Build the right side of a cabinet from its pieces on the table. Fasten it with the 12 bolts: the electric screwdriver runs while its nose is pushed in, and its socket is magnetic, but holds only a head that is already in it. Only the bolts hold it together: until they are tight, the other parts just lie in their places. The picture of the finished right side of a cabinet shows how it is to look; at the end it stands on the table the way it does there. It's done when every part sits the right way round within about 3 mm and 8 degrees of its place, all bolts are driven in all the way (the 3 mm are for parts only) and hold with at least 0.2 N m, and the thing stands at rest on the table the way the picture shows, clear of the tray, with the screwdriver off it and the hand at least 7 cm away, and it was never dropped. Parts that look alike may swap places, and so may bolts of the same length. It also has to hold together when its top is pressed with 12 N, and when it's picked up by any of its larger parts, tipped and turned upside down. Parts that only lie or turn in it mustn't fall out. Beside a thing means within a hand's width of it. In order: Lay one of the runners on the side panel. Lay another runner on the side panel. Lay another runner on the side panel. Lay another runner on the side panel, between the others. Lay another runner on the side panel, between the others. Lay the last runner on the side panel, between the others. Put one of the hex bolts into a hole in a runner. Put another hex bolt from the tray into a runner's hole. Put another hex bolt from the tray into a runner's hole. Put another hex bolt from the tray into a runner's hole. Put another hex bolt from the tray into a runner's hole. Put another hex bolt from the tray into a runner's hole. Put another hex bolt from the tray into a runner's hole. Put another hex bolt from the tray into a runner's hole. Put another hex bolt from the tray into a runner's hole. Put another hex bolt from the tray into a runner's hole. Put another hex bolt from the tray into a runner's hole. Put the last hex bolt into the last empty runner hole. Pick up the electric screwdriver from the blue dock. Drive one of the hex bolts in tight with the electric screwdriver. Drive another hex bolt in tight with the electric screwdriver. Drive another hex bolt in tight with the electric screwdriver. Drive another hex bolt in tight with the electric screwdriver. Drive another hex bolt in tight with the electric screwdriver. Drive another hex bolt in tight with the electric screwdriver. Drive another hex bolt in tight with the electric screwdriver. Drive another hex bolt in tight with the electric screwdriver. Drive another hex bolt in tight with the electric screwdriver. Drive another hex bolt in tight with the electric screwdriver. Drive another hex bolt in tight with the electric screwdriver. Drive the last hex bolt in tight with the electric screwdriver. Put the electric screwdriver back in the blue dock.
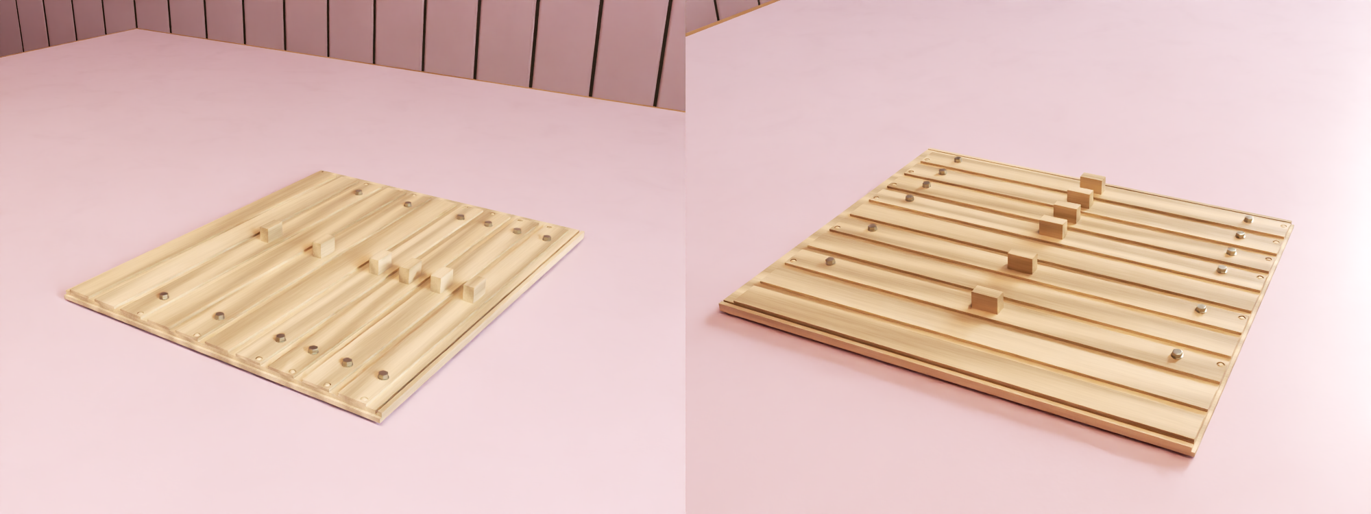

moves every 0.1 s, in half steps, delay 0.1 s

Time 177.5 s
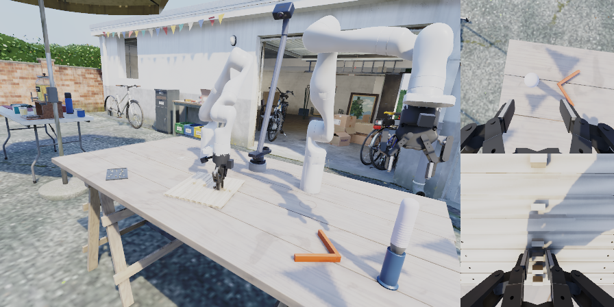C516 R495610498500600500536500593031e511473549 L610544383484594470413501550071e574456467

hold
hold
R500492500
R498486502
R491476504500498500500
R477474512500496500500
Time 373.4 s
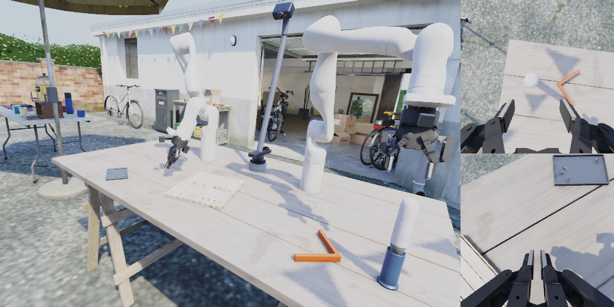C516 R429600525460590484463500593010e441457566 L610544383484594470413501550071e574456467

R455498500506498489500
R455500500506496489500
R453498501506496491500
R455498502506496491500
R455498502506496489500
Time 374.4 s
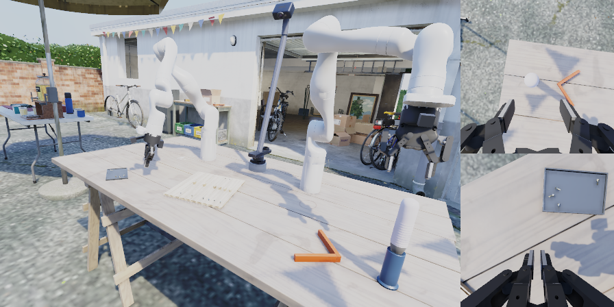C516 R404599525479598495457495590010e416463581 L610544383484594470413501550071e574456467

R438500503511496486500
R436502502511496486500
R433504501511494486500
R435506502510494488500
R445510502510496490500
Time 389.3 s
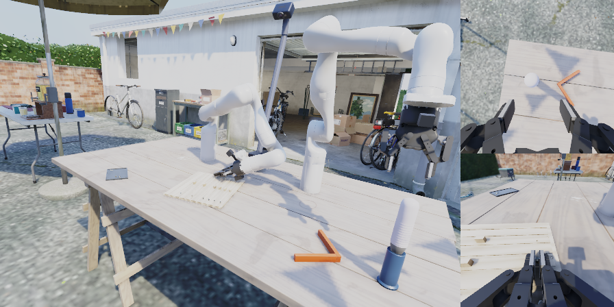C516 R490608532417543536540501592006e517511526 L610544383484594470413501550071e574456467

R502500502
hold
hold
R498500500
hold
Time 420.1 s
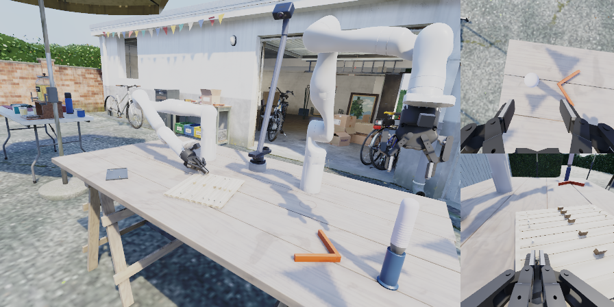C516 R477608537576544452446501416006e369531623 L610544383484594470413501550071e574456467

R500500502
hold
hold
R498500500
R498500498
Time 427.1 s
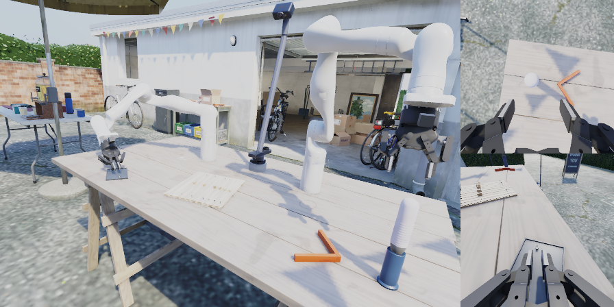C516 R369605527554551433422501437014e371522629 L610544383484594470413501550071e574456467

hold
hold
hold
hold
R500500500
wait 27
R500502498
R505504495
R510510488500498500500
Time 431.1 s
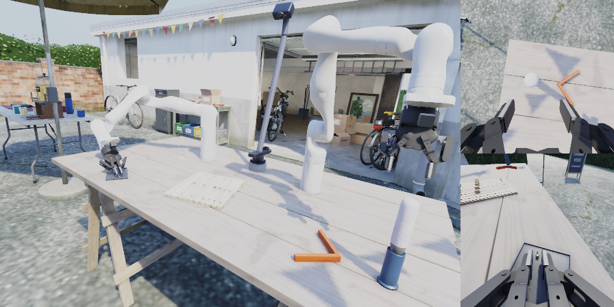C516 R373610522557551435424501435014e370525625 L610544383484594470413501550071e574456467

R505508493
R505506497
hold
R502506498
R502506498500500500493
R502506498500500500493
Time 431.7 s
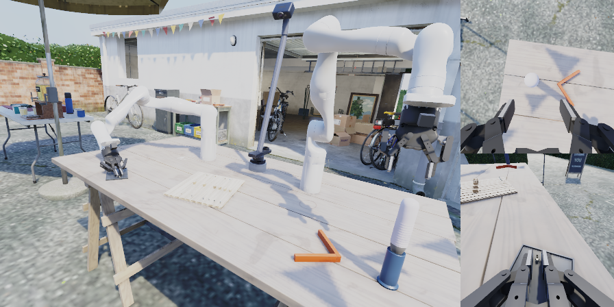C516 R374611520557551435424501435014e369526624 L610544383484594470413501550071e574456467

R502506498500500500493
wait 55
R500502502
R497498504
R499490508504500503500
R502482511507502507500
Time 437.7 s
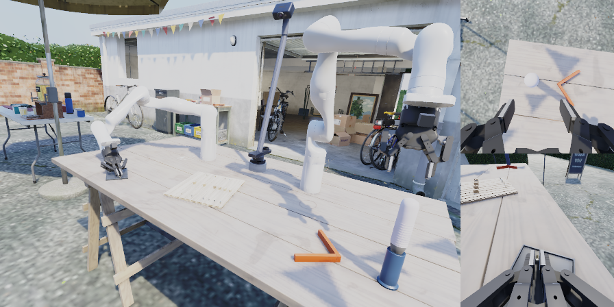C516 R375611521557551435424501434007e369526624 L610544383484594470413501550071e574456467

R519480508514502513500
R537484507521504516500
R557486503528504522500e544366460
R567494503534506527500
R576496498538506528500
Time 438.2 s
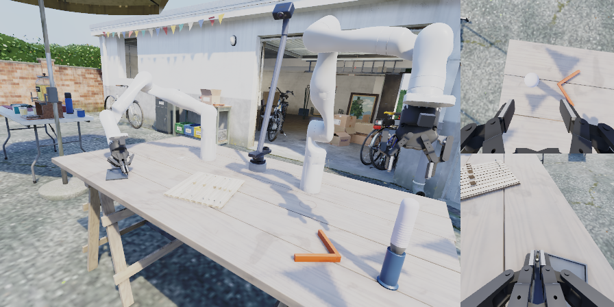C516 R383607522546569444422501437007e375505621 L610544383484594470413501550071e574456467

R579496503539508528500
R582490499536508527500
R586492500532508524500
R586494500530508522500
R586494498527506519500
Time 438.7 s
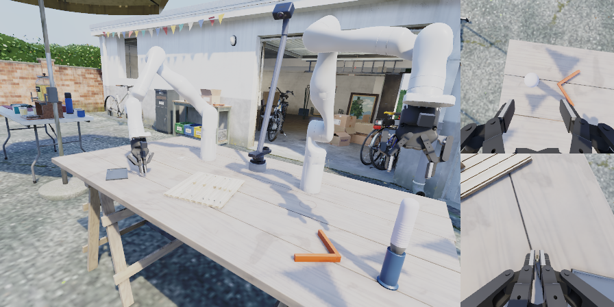C516 R405606523524591467418501443007e399472597 L610544383484594470413501550071e574456467

R584494496523506517500
R582494495522506514500
R580492495522506512500
R580492497522506512500
R582492497520506512500
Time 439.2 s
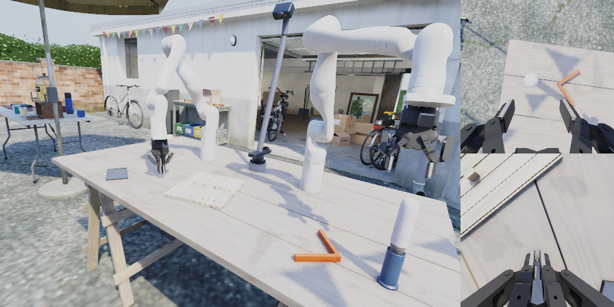C516 R427605523509598485414500448007e428458575 L610544383484594470413501550071e574456467

R586494498520506512500
R590494497519508510500
R596492496515508507500
R601492495511508506500
R605492494507508503500e588496486
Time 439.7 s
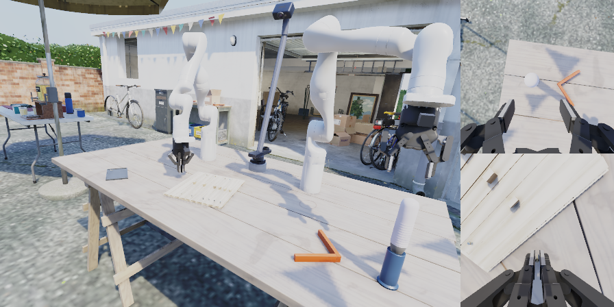C516 R450603522501600499411500455007e456455563 L610544383484594470413501550071e574456467

R607492494504508503500
R609492494504508501500
R609492494506508501500
R607492494506508501500
R609494496506508503500
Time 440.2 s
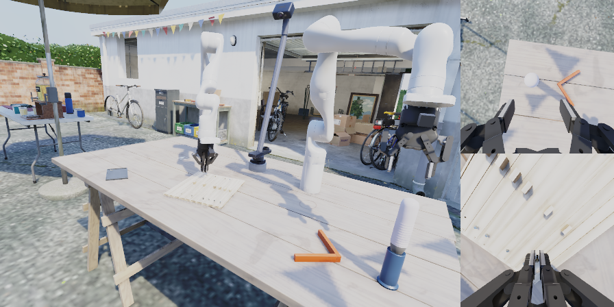C516 R479600521499600504407500462007e477454562 L610544383484594470413501550071e574456467

R609496496506508503500
R607496494506508501500
R599500492506508501500
R587506494506506501500
R564514498504506501500
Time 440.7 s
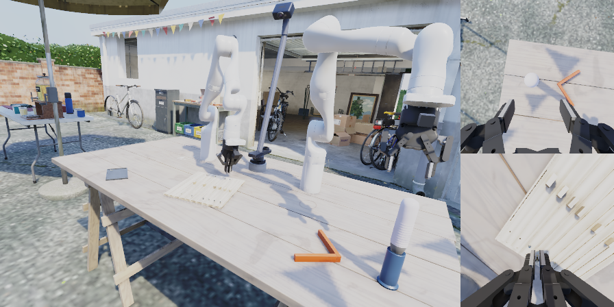C516 R507600521497600509405500469007e494457561 L610544383484594470413501550071e574456467

R541516498502504500500
R521518498
R508514500
R502508500500500498500
hold
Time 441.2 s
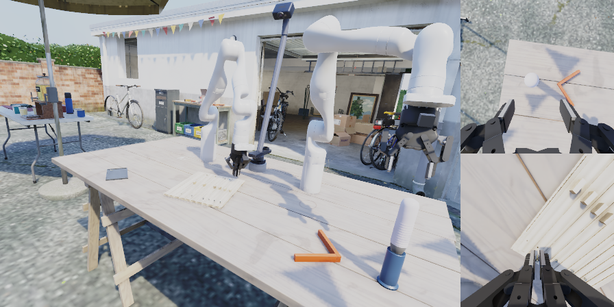C516 R514603521496599511404500471007e501461558 L610544383484594470413501550071e574456467

hold
hold
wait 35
R498504500
R498512500
R496520501
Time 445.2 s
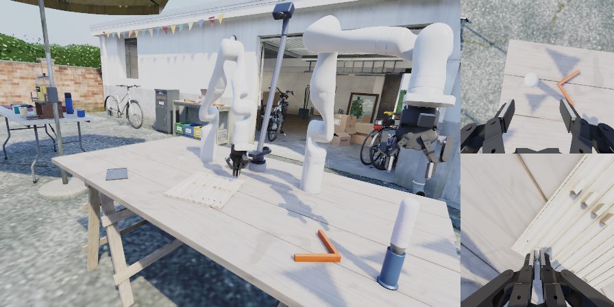C516 R514604520497599511404500471007e500462557 L610544383484594470413501550071e574456467

R498524502
R498522500
R500516500
R498508498
hold
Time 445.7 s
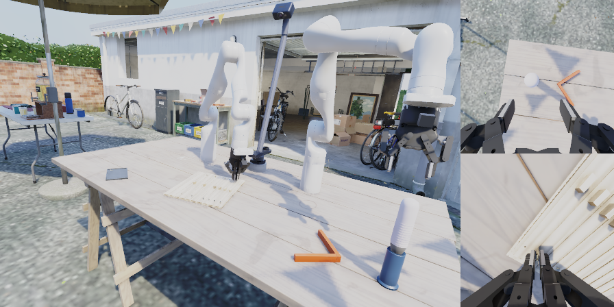C516 R514609521497599511404500471007e501464554 L610544383484594470413501550071e574456467

R498500498
R500500498
hold
R502502500
hold
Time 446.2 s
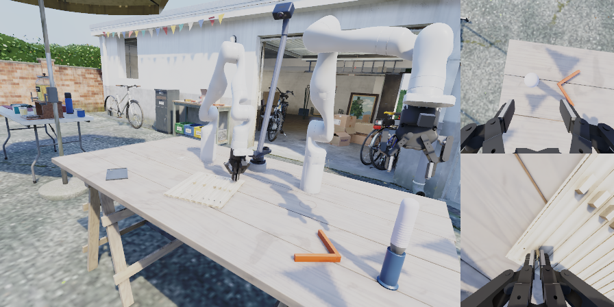C516 R514609520497599511404500471007e501465554 L610544383484594470413501550071e574456467

R502502502
hold
hold
R498502502
hold
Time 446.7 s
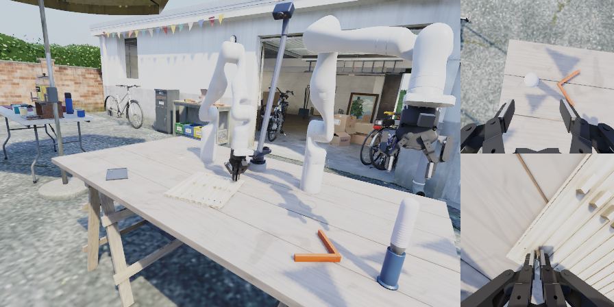C516 R514609520497599511404500471007e501465554 L610544383484594470413501550071e574456467

hold
R498502500
hold
R500502498
hold
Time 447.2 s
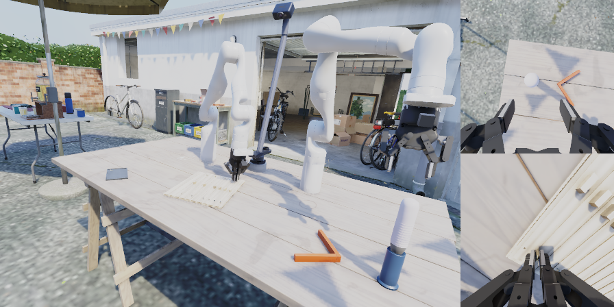C516 R514609520497599511404500471007e501465554 L610544383484594470413501550071e574456467

R500502500
R500504500
hold
hold
hold
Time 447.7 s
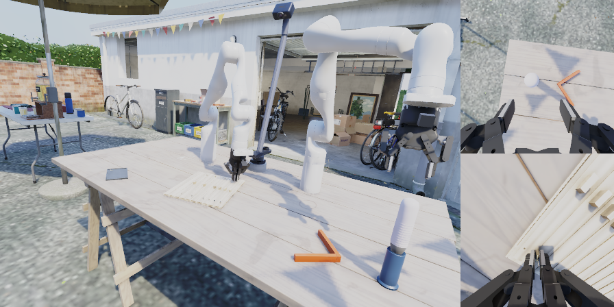C516 R514610520497599511404500471007e501465553 L610544383484594470413501550071e574456467

hold
hold
hold
hold
R500502500
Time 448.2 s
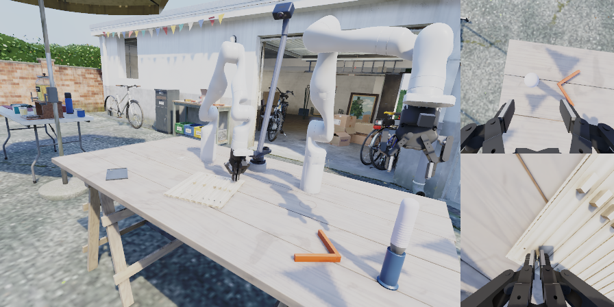C516 R514610520497599511404500471007e501465553 L610544383484594470413501550071e574456467

R500500500
R498498500
hold
R498498498
R503500496
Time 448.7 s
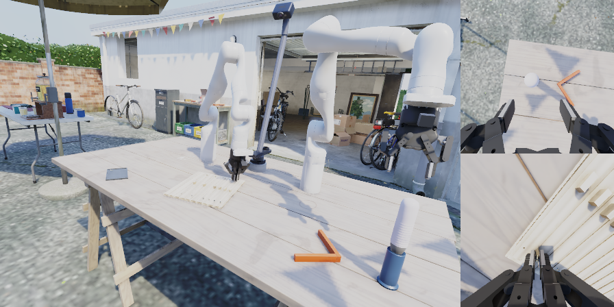C516 R513609521497599511404500471007e501465554 L610544383484594470413501550071e574456467

hold
R504502501
hold
R502500502
R499500504
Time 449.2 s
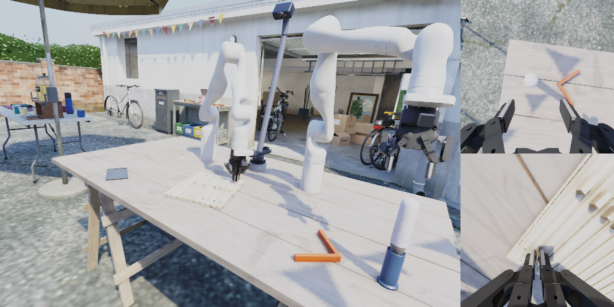C516 R514610520497599511404500471007e501465553 L610544383484594470413501550071e574456467

hold
R500500502
R498500500
hold
R496500499
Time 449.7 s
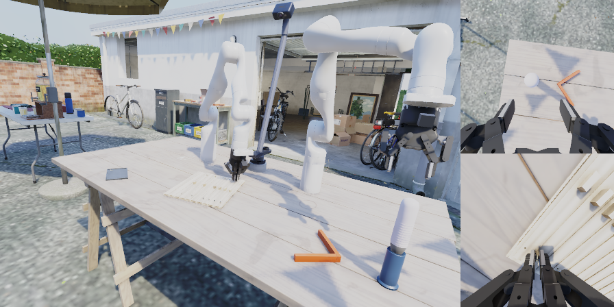C516 R514610521497599511404500471007e501465554 L610544383484594470413501550071e574456467

hold
R498502498
hold
R500502498
hold
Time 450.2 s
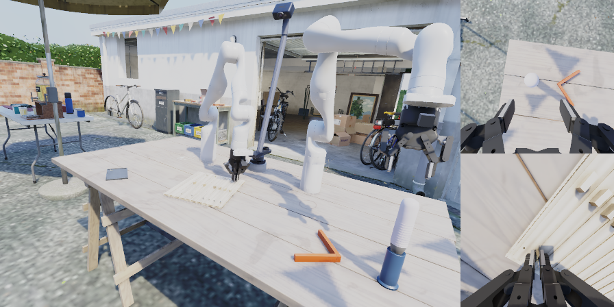C516 R514610521497599511404500471007e501465553 L610544383484594470413501550071e574456467

R502504498
hold
R502504500
hold
hold
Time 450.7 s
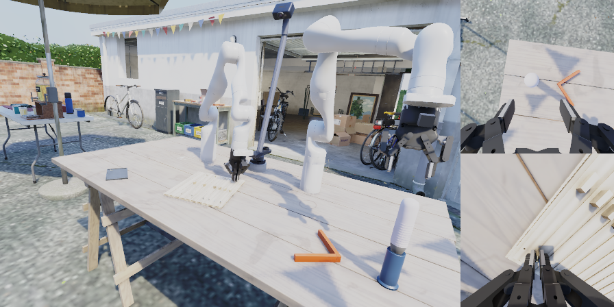C516 R514610520497599511404500471007e501465553 L610544383484594470413501550071e574456467

hold
hold
hold
hold
hold
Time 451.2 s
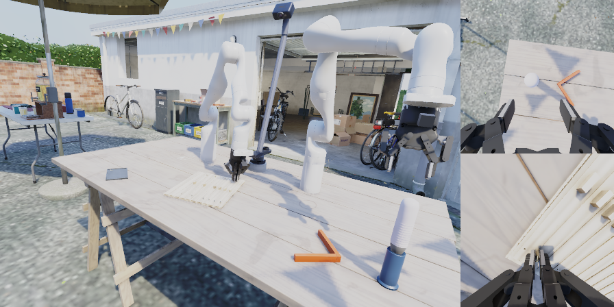C516 R514610520497599511404500471006e501465553 L610544383484594470413501550071e574456467

hold
R500502500504500501500
R500500500510500502500
R500500498510500502500
hold
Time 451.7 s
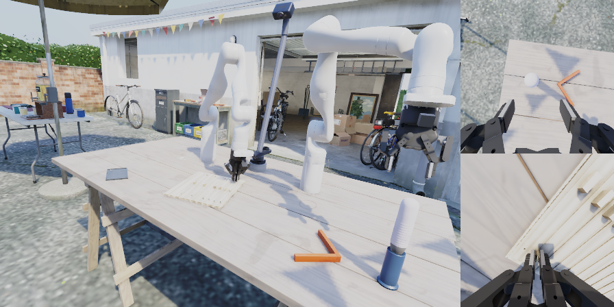C516 R514610521496599514404500471006e501466552 L610544383484594470413501550071e574456467

hold
R502500502
hold
R502500502
R500500500
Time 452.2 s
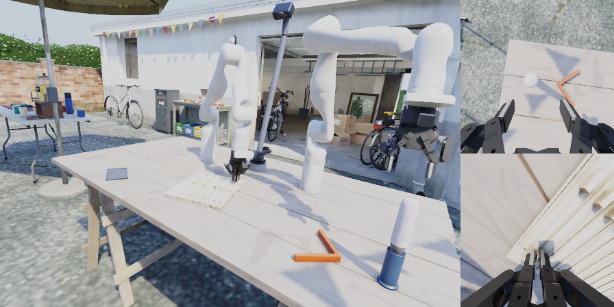C516 R514610520496599516404501471006e502467551 L610544383484594470413501550071e574456467

R498502502
hold
R496500499
hold
R498500498
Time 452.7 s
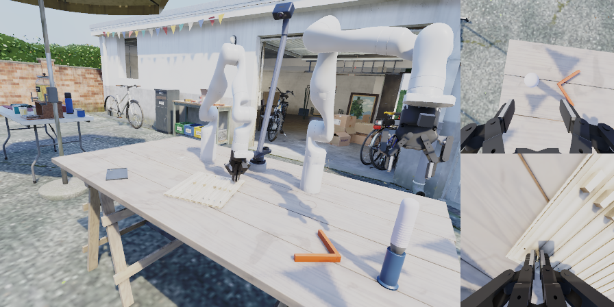C516 R514610521496599516404501471007e501467551 L610544383484594470413501550071e574456467

hold
hold
R502502498
hold
R502502500
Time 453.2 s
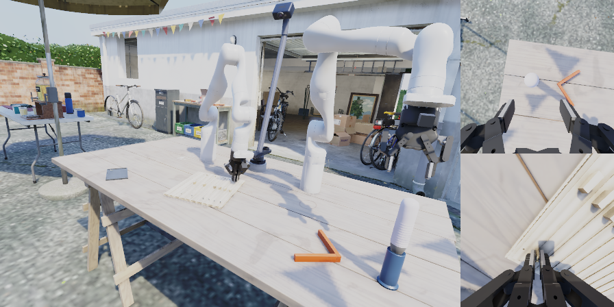C516 R514610520496599516404501471006e501467551 L610544383484594470413501550071e574456467

R502502502
hold
hold
R500502502
hold
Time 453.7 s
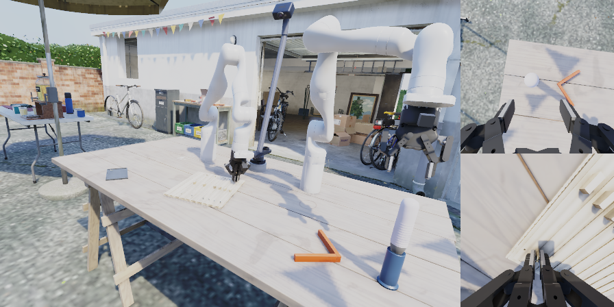C516 R514610520496599516404501471006e502467551 L610544383484594470413501550071e574456467

R498502502
hold
hold
hold
R500502502
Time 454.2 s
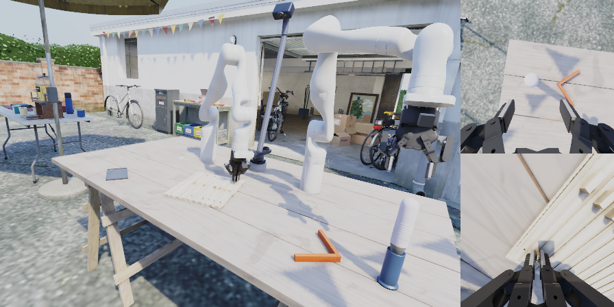C516 R514610520496599516404501471006e501467551 L610544383484594470413501550071e574456467

hold
hold
hold
hold
hold
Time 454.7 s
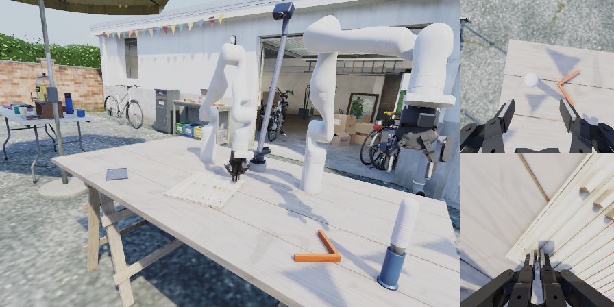C516 R514610521496599516404501471006e502467551 L610544383484594470413501550071e574456467

hold
hold
hold
hold
hold
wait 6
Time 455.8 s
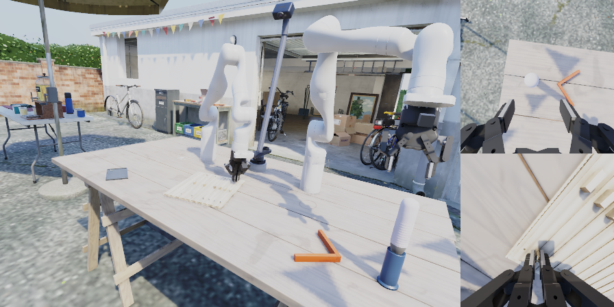C516 R514610521496599516404501471006e501467551 L610544383484594470413501550071e574456467

hold
hold
hold
hold
hold
hold
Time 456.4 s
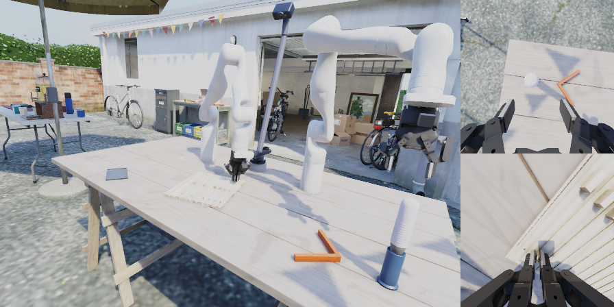C516 R514610521496599516404501471006e501467551 L610544383484594470413501550071e574456467

hold
hold
hold
hold
hold
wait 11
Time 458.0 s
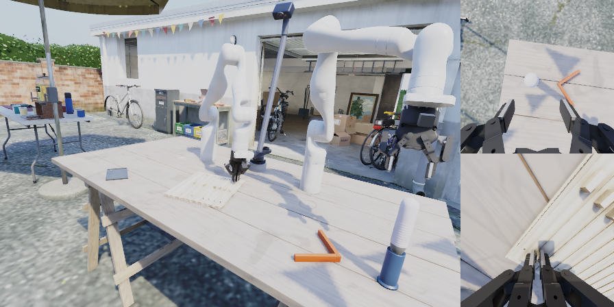C516 R514610521496599516404501471006e501467551 L610544383484594470413501550071e574456467

hold
hold
hold
hold
hold
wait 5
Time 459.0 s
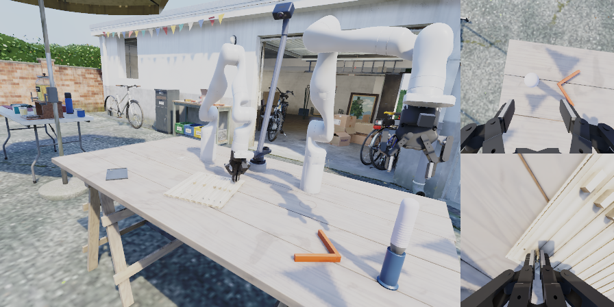C516 R514610521496599516404501471006e501467551 L610544383484594470413501550071e574456467

hold
hold
hold
hold
hold
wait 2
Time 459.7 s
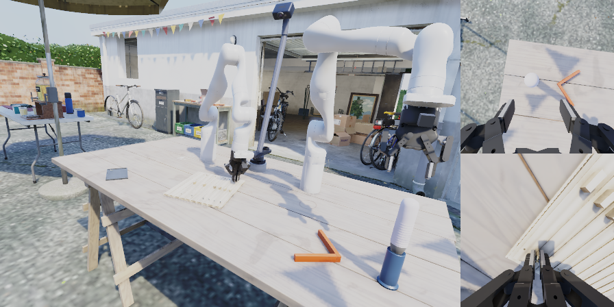C516 R514610521496599516404501471006e501467551 L610544383484594470413501550071e574456467

hold
hold
hold
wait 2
R500500500
R500496500
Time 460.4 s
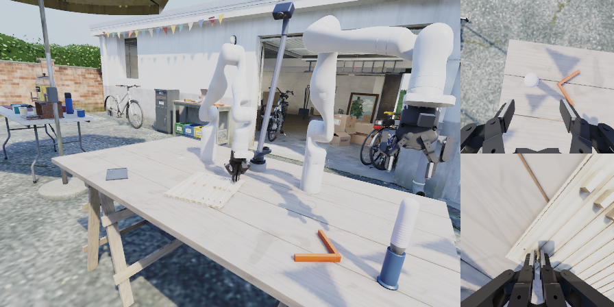C516 R514610521496599516404501471006e501467551 L610544383484594470413501550071e574456467

R500492500
R500486500
R500482500
R500478500
R500478498
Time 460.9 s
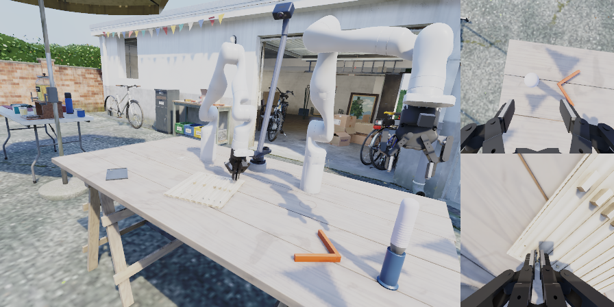C516 R514608521496599516404501471006e501466552 L610544383484594470413501550071e574456467

R500484500
R500490500
hold
hold
hold
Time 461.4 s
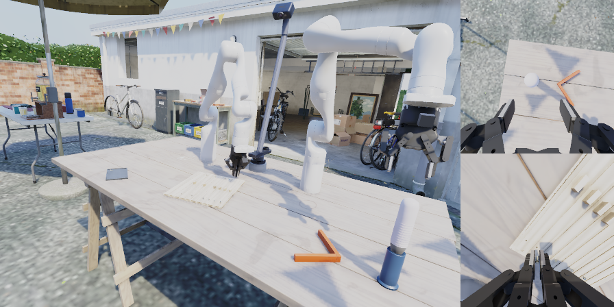C516 R514604520496599516404501471006e500464554 L610544383484594470413501550071e574456467

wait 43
R500498500
R500492500
R498484500e506492513
R498478500
R487476502498506500500
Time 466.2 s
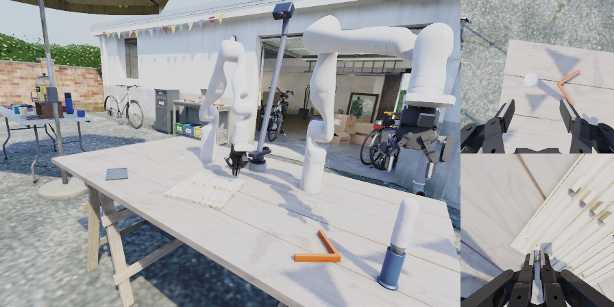C516 R514602521496599516404501471006e500463555 L610544383484594470413501550071e574456467

R471476501496514501500
R447482500494524499500
R427492500492534499500
R406500502492542499500
R398504503490546500500
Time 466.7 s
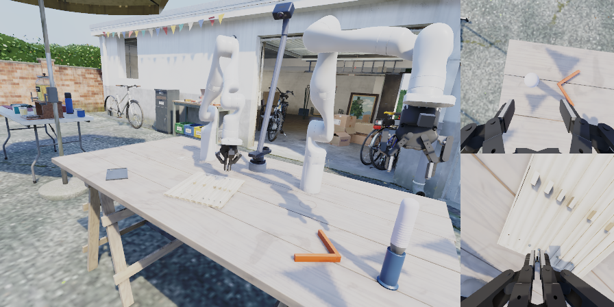C516 R501598521499599512400500492006e494458560 L610544383484594470413501550071e574456467

R392504502490548500500
R391506504492548500500
R389506503493548503500
R391506504495548503500
R392504502493548503500
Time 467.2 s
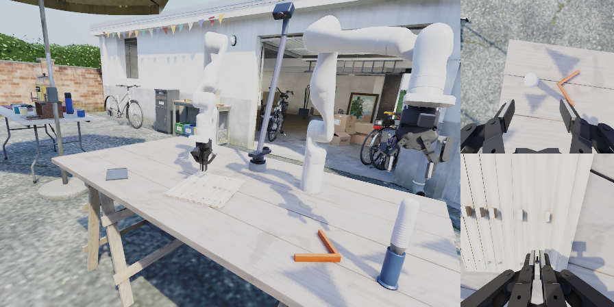C516 R472599521502600504406500535006e481455562 L610544383484594470413501550071e574456467

R392506502493546505500
R394506502493546507500
R394506500490546508500
R398506503487546514500
R399506505484544519500
